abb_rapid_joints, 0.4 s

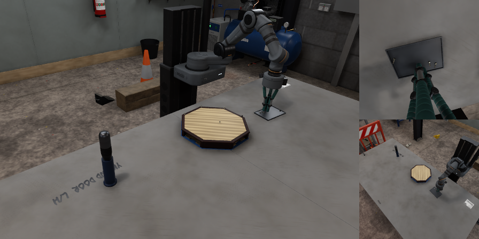R joints -54 63 35 99 -14 54 -46, 534 71 15, 0 0 -100, 41 -91 0, 7. Torso joints 610. Base. Camera 1183 -1152 715, -63 58 -52, 66 75 4
MoveAbsJ [-54.4,62.8,34.6,98.6,-14.4,54.3,-46.5], vmax, fine, tool0;
g_MoveTo 7.2;
Set_torso [610.3];
Set_base [0.0,0.0,0.0];

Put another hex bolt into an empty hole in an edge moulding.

MoveAbsJ [-54.7,63.1,34.3,99.2,-14.4,54.1,-46.5], vmax, fine, tool0;
g_MoveTo 8.7;
